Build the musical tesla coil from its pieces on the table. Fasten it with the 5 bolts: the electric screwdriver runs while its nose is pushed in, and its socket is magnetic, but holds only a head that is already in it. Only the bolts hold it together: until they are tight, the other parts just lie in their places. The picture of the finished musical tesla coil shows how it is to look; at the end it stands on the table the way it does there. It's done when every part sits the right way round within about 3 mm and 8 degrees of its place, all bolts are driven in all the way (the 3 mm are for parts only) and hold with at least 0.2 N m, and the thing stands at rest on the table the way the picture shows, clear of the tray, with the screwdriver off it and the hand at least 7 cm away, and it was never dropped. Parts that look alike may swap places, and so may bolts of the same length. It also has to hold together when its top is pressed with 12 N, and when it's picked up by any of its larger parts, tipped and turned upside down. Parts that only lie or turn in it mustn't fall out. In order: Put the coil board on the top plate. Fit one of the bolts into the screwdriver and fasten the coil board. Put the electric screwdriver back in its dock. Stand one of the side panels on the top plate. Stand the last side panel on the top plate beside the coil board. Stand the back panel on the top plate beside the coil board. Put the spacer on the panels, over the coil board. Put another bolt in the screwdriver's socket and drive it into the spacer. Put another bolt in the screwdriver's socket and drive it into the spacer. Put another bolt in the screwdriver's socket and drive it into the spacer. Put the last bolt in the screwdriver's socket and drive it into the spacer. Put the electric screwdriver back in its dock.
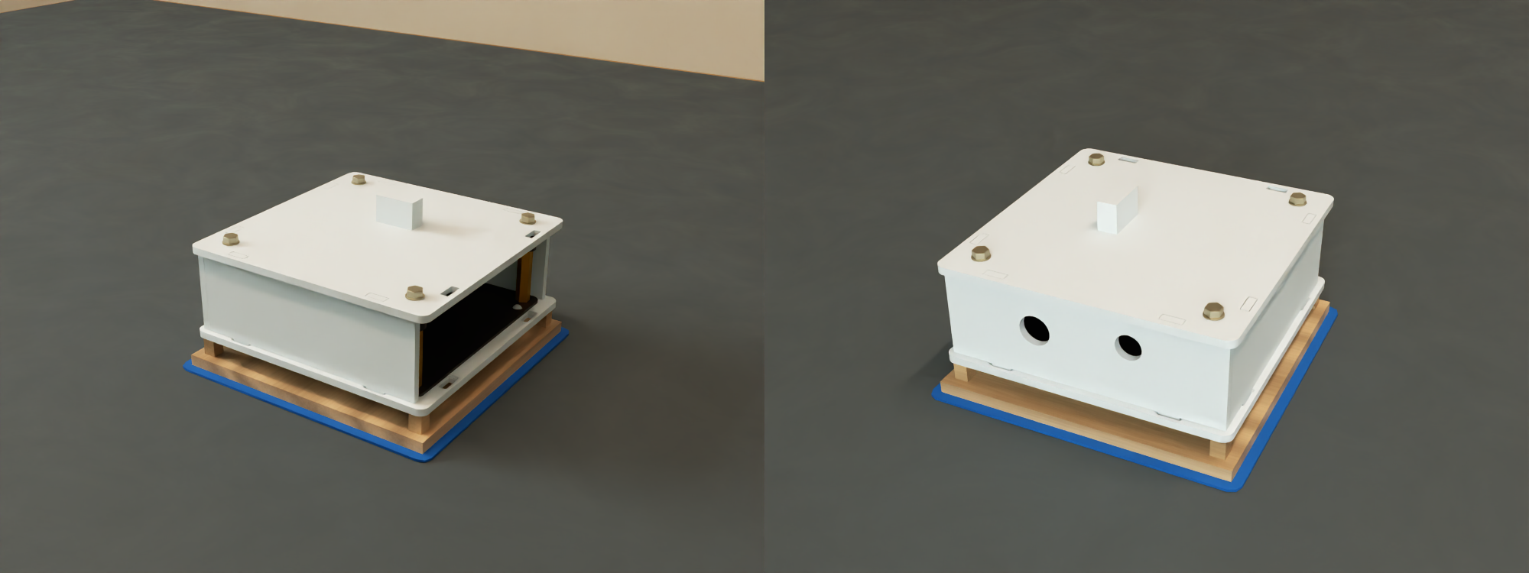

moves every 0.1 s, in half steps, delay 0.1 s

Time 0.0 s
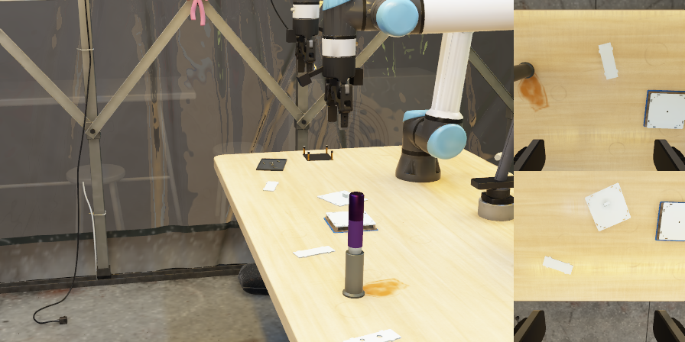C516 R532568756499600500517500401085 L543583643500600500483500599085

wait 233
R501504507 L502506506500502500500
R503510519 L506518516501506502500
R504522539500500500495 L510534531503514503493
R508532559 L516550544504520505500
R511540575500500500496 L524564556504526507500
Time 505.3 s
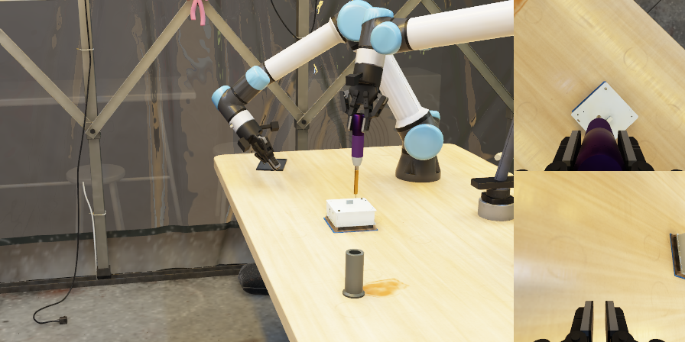C516 R511643784556572459521439423010 L565595693481595477418498558031

R489496598494454545500 L527522482
R489496598496454545500 L509522495
R489494598498452544500
R489494601501450541500
R488496600504448539500
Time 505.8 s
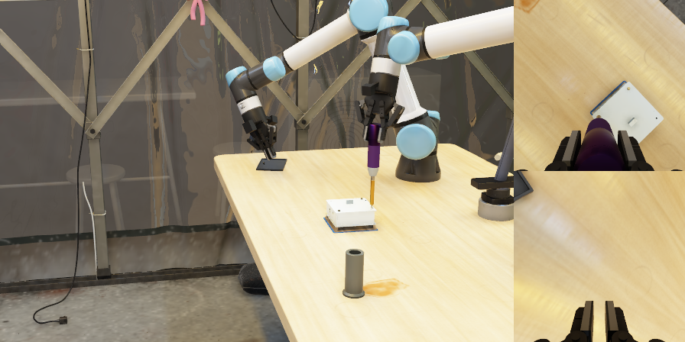C516 R508642812537589473572455447010 L572600688482595476418499557031

R488494600506448537500 L501498502
R488492600507448536500
R489492601511446535500
R489496598514446532500
R492508586515452527500
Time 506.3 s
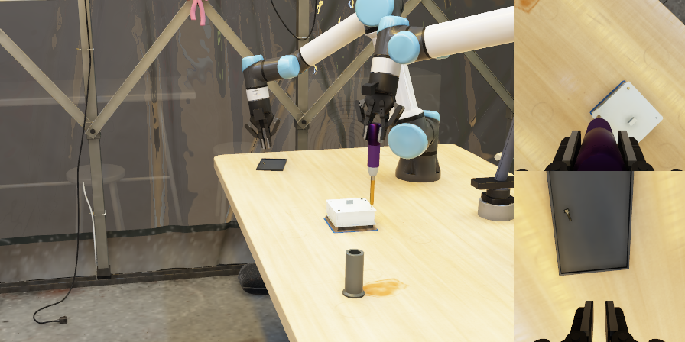C516 R504640839514599490598485489010 L572600688482595476418499557031

R494530561511466519500 L500498500
R494544536508480512500
R498542513504490505500
R500530503
R502514499
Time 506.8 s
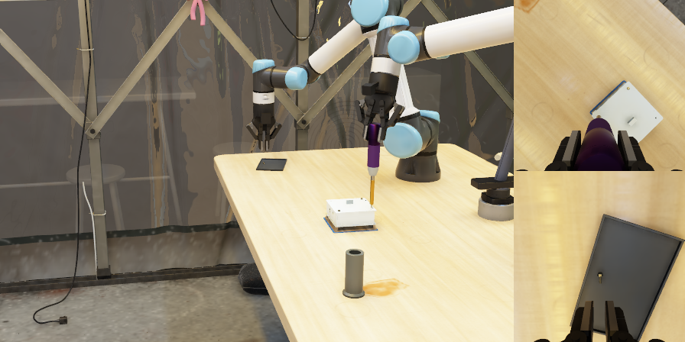C516 R503647854500600500599500516010 L572600688482595476418499557031

hold
hold
hold
hold
hold
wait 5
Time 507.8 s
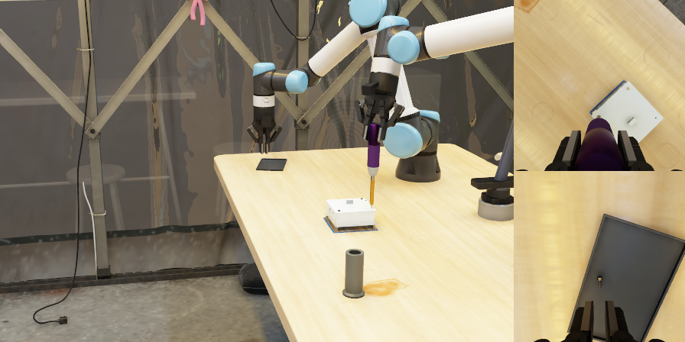C516 R503649854500600500599500516010 L572600688482595476418499557031

hold
hold
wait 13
L500500500
hold
L499500498
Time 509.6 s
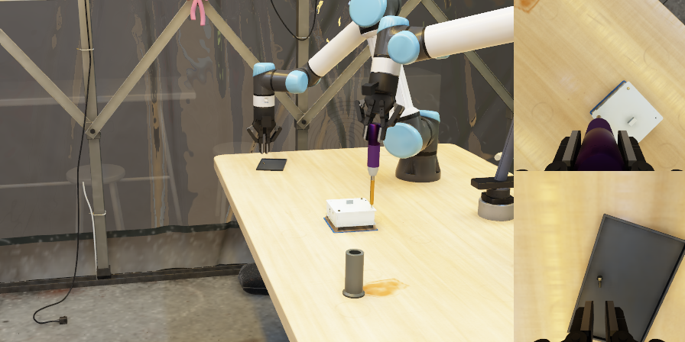C516 R503649854500600500599500516010 L572600688482595476418499557031

hold
hold
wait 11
L500500500
L500502500
hold
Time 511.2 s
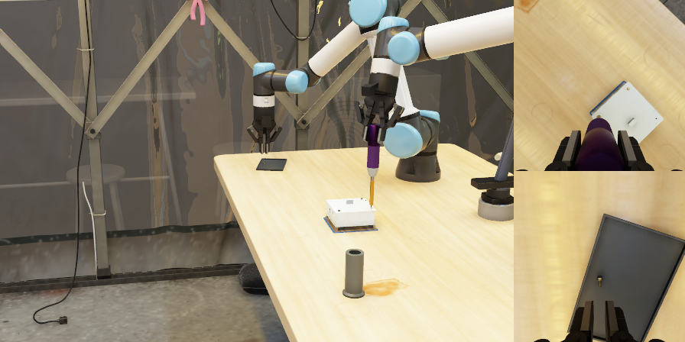C516 R503649854500600500599500516010 L572600688482595476418499557031

L501500502
L501500502
L500502500
hold
L500500500
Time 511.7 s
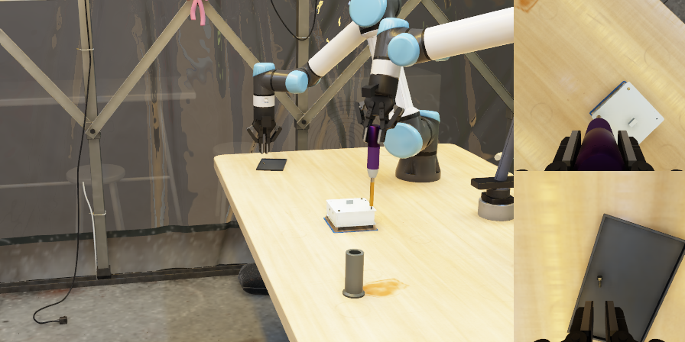C516 R503649854500600500599500516010 L572601688482595476418499557031

L500500500
L500502500
hold
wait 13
L500502500
L500508500
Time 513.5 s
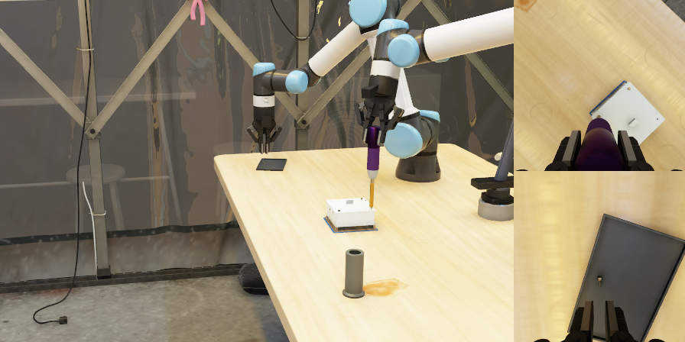C516 R503649854500600500599500516010 L572602688482595476418499557031

L501510502
L503512500
L502510499
hold
L500506500
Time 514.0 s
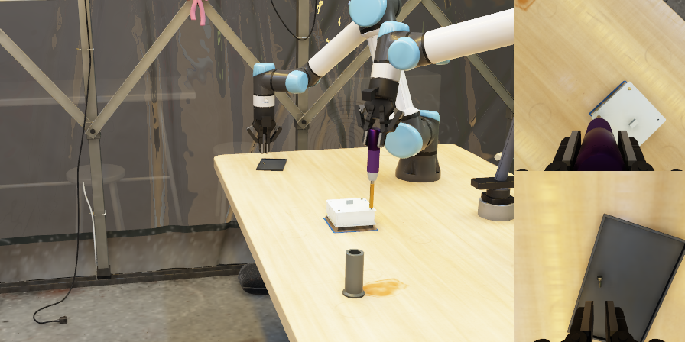C516 R503649854500600500599500516010 L572603688481595476418498557031

L500508500
hold
hold
hold
hold
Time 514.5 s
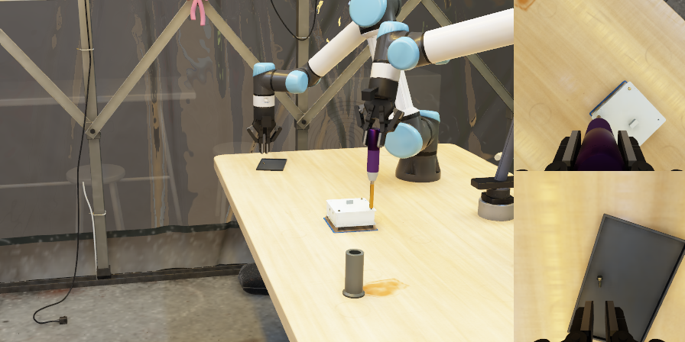C516 R503649854500600500599500516010 L572603688482595476418499557031

hold
L500508500
L500510500
hold
hold
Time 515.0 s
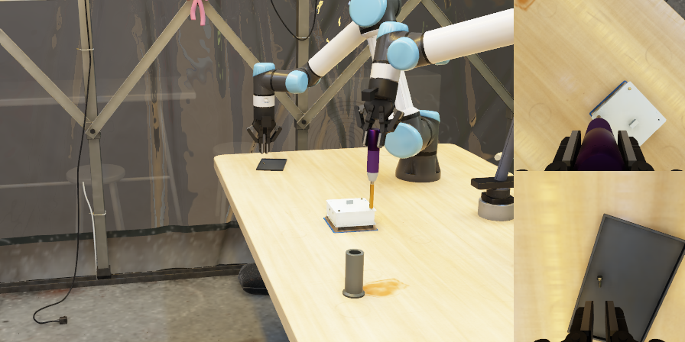C516 R503649854500600500599500516010 L572604688482595476418499557031

hold
L502508499
L502510499
hold
hold
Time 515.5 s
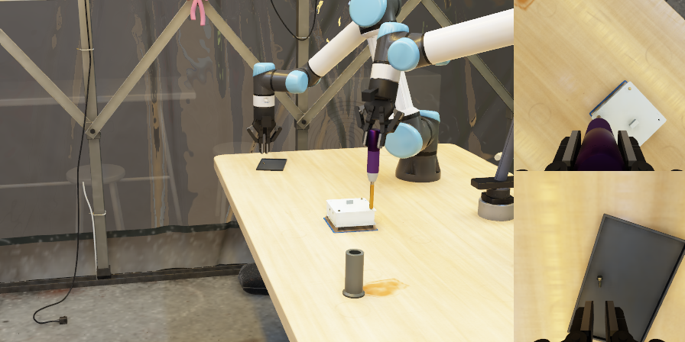C516 R503649854500600500599500516010 L572604688482595476418499557031

hold
hold
L500510500
hold
hold
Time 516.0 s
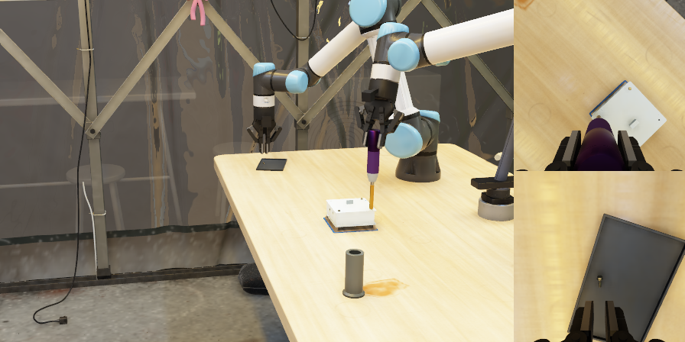C516 R503649854500600500599500516010 L572604688482595476418499557031

hold
hold
hold
hold
hold
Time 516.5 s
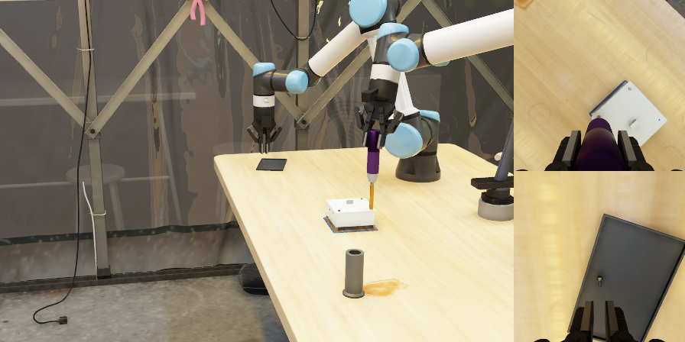C516 R503649854500600500599500516010 L572604688482595476418499557031

L500510500
hold
hold
L502508499
hold
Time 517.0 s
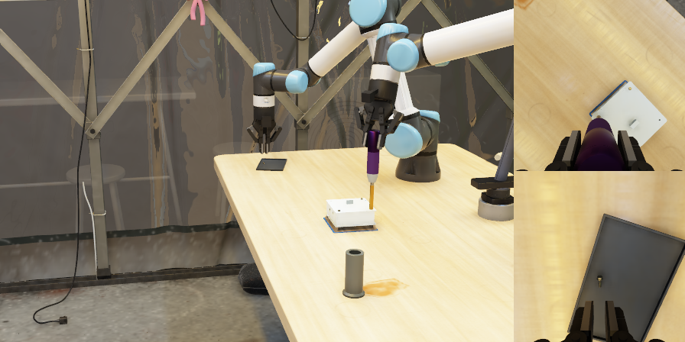C516 R503649854500600500599500516010 L572604688482595476418499557031

hold
L500510500500502500500
hold
hold
R500502500500504500500
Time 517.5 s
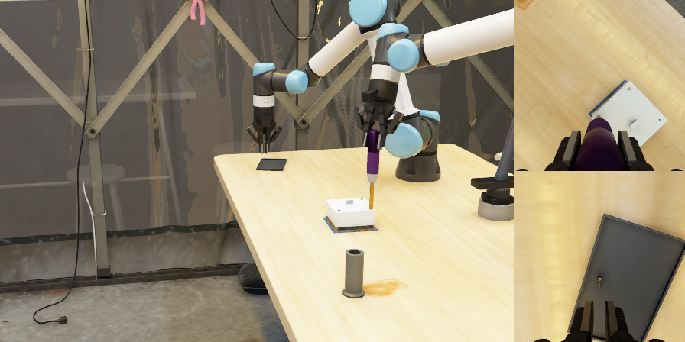C516 R503649854500600500599500516010 L572604688482595476418499558031

R500504500500514500500
R501504502500528500504
R500506503500546500500
R500510503500562500500
R501510504500568500500
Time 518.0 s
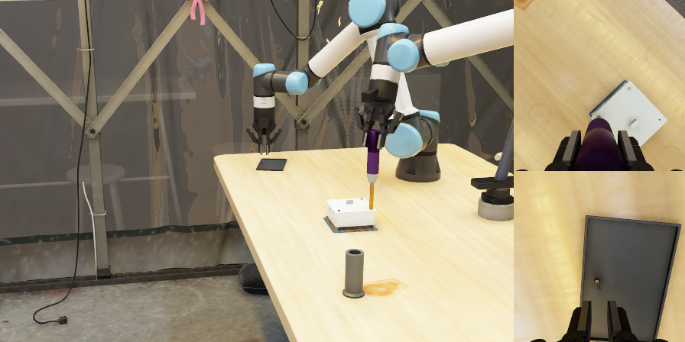C516 R503650854500600500599500489014 L572604688482595476418499558031

R501510504500572500500
R501512504500572500500
R501512502500572500504
R500510503500570500500
R501510504500572500500
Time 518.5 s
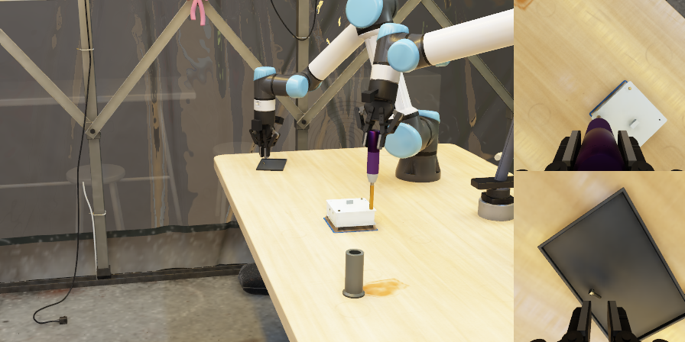C516 R503653855499600500570500429019 L572604688482595476418499558031

R501510504500570500500
R501508504500564500500
R501510502502550499500
R501512502500534500500
R500516500500518500500
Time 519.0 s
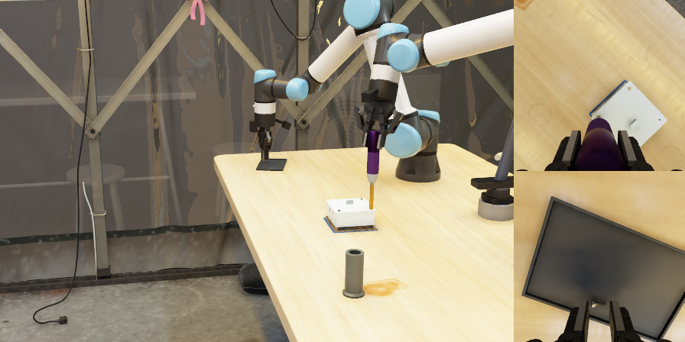C516 R504656856500600500521501402018 L572604688482595476418499558031

R500516500
R500514500
R500510500
R500508500
hold
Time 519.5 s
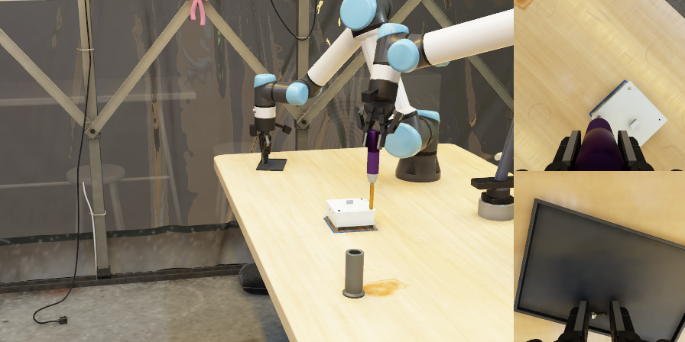C516 R504659856500600500516500401018 L572604688482595476418499558031

R500502500
R500502500
hold
R500504500500500500496
hold
R500504500500500500496
hold
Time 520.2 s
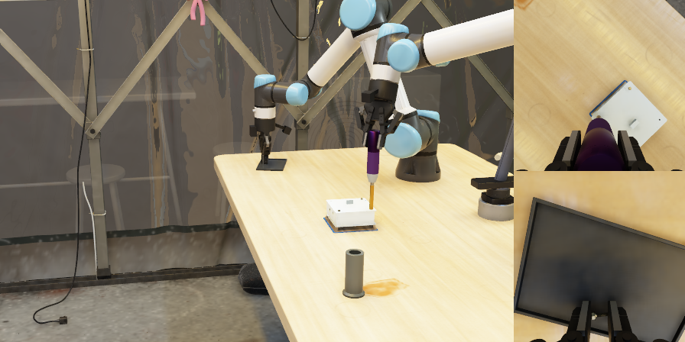C516 R503660856500600500516500401014 L572604688482595476418499558031

R500504500500500500495
hold
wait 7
R501502502
R503494500
R504484499
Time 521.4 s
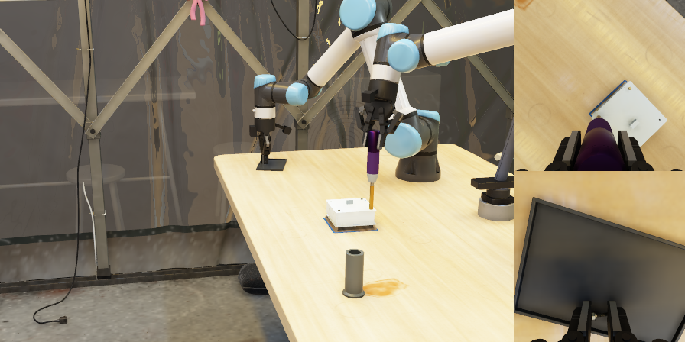C516 R504660856500600500516500401013 L572604688482595476418499558031

R506488498
R507502499
R507512499
R502512499500500500514
R500508500500500500504
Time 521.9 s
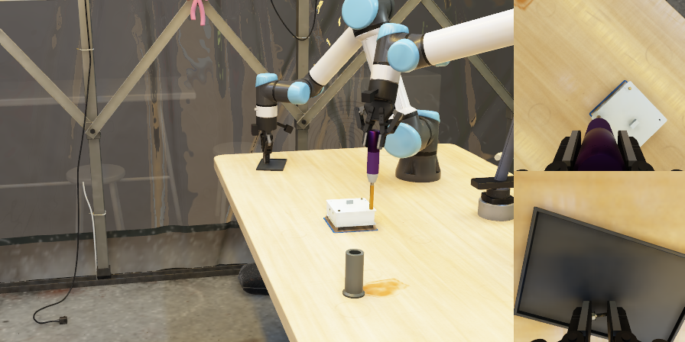C516 R505659856500600500516500401013 L572604688482595476418499558031

R500502500
hold
hold
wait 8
R500500500
R500488500
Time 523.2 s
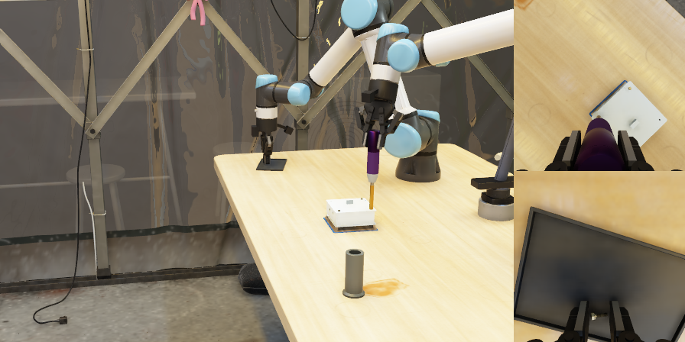C516 R505660855500600500516500401018 L572604688482595476418499558031

R500476500500496500494
R497474500501476502496
R500484497500454500500
R500488497500440500500
R499490496500434500500
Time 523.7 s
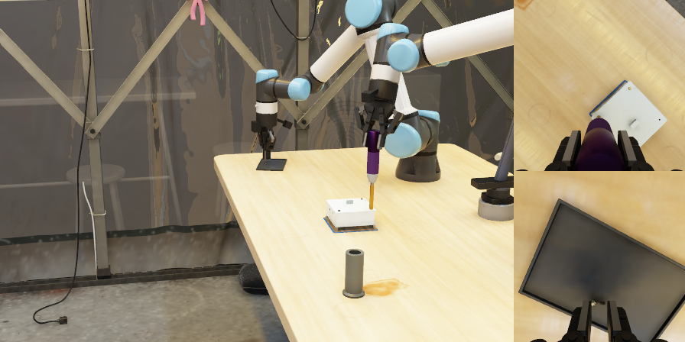C516 R505655855499600500539500408014 L572604688482595476418499558031

R499492496500432500500
R499492496500434500496
R499490496500434500500
R499490496500432500500
R500490497500432500500
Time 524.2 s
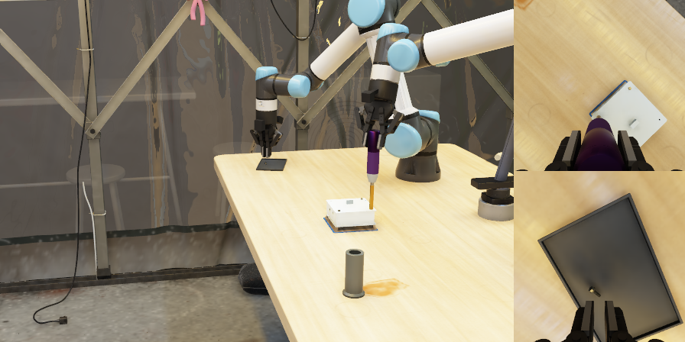C516 R505652854499600500586501449009 L572604688482595476418499558031

R500490497500434500500
R500490497500436500500
R500492497500442500500
R500494497500456500500
R499496498500470500500
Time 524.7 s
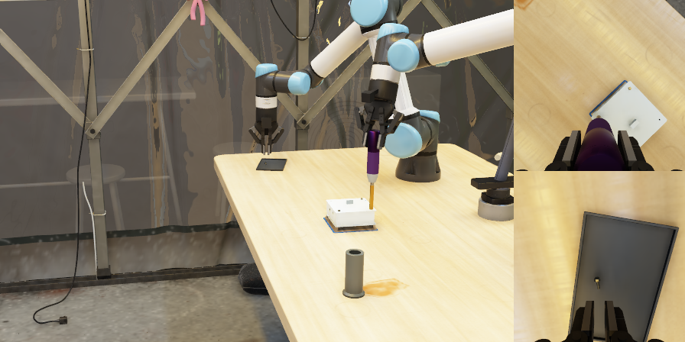C516 R505650853500600500600500506009 L572604688482595476418499558031

R499498498500484500500
hold
hold
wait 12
R500502500
R500506500
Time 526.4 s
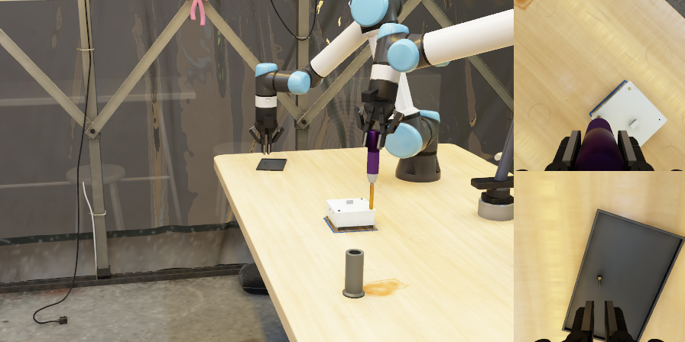C516 R505649853500600500599500516009 L572604688482595476418499558031

R500510500
R501510502
R501510502
R500510500
R500510500
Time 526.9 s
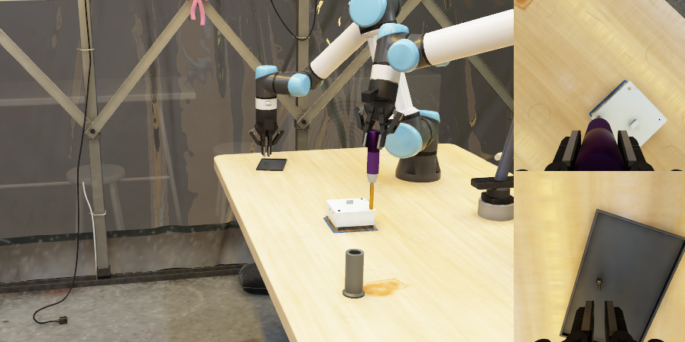C516 R505652853500600500599500516009 L572604688482595476418499558031

R500510500
R501512502
R503512500
R502512499
R500512500
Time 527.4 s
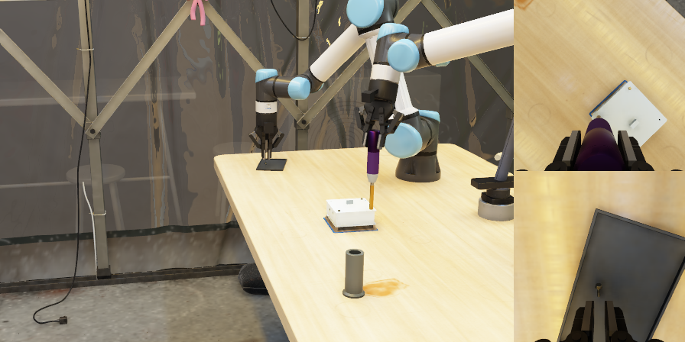C516 R505654853500600500599500516009 L572604688482595476418499558031

R500512500
R500510500
R500510500
R500510500
R500510500
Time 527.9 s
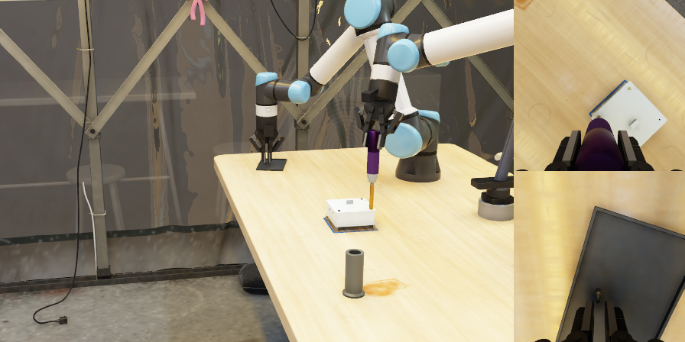C516 R505658853500600500599500516009 L572604688482595476418499558031

R500508500
R500506500
R500504500
R500504500
R500504500
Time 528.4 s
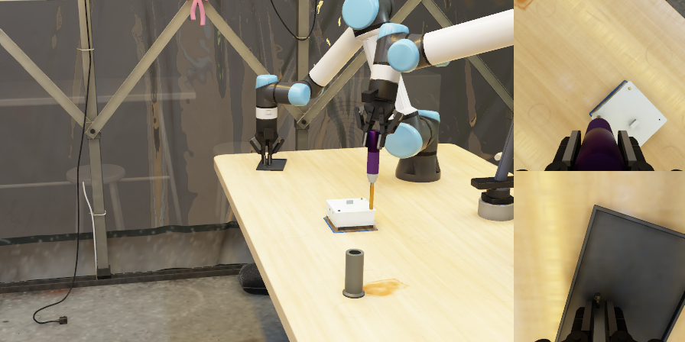C516 R505660853500600500599500516009 L572604688482595476418499558031

R500500500
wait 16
R498500501
R497500503
hold
hold
R500500500500500500491
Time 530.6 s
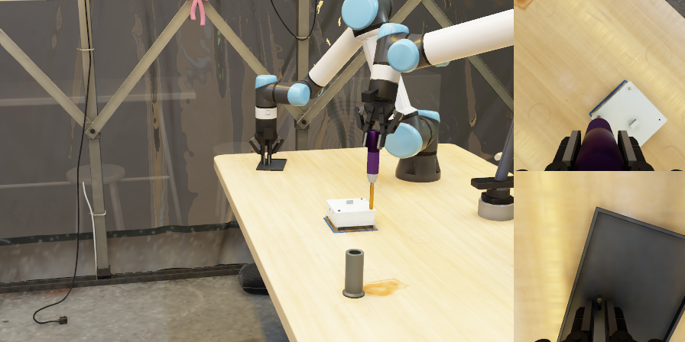C516 R505660853500600500599500516009 L572604688482595476418499558031

hold
hold
hold
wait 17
R500496500
R500482500
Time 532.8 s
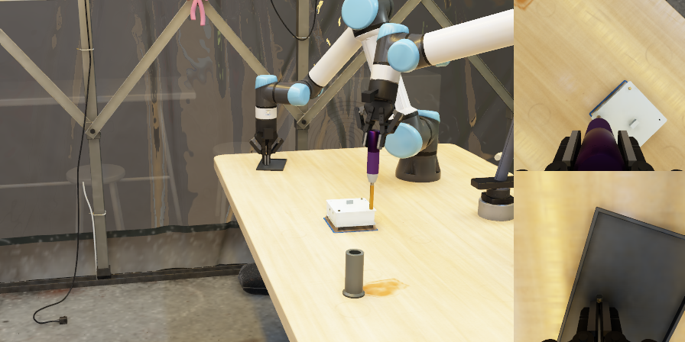C516 R505660853500600500599500516002 L572604688482595476418499558031

R500466494502502499500
R506450476499510496500
R514450451495520491500
R521464427492532488500
R527482409491540484500
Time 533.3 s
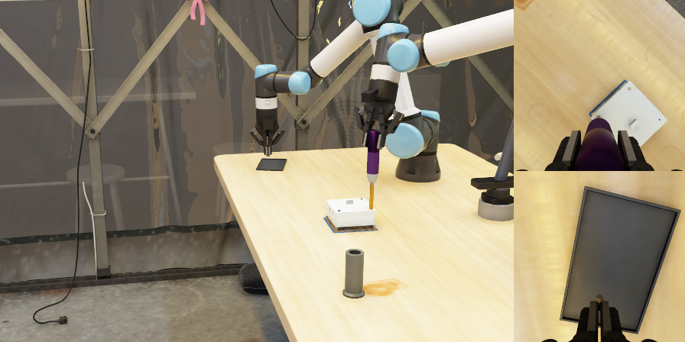C516 R507649846503600498600497505002 L572604688482595476418499558031

R528490403493542482500
R531492400494542481500
R529492402494542481500
R529492402493542480500
R531490400495542478500
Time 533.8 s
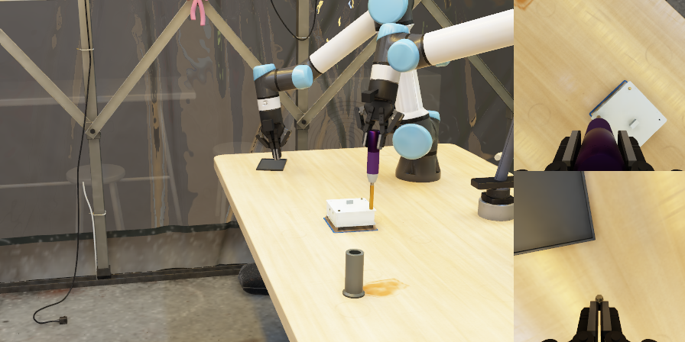C516 R514646820516598489592481467002 L572604688482595476418499558031

R531490400497542479500
R531490400499542477500
R532490399499542477500
R532488402500540476500
R530490403502540475500
